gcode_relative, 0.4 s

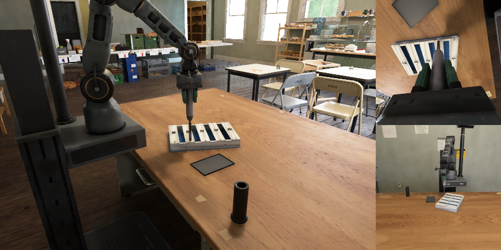R 373 -122 233, 1 0 -100, -91 41 -1, 30. Base. Camera -169 -914 514, 52 77 -38, 83 -56 -2

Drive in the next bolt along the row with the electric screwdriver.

G91 G1 X0.3 Y-0.5 Z-3.9 A0.0 B0.0 C0.0 S1.2
